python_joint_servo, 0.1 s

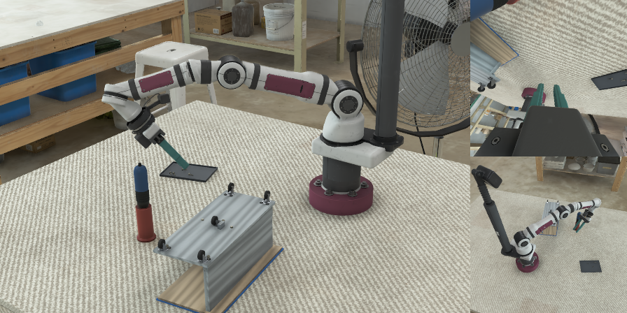R joints 45 67 38 -62 149 -78, 293 -298 149, -44 41 -79, -51 -85 -16, 20. Camera 1475 824 887, -71 -57 -41, -61 79 -3
arm.servo_j([0.781, 1.161, 0.659, -1.085, 2.604, -1.364])
arm.gripper.move(0.020)

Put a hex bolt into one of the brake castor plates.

arm.servo_j([0.891, 1.220, 0.616, -1.109, 2.610, -1.316])
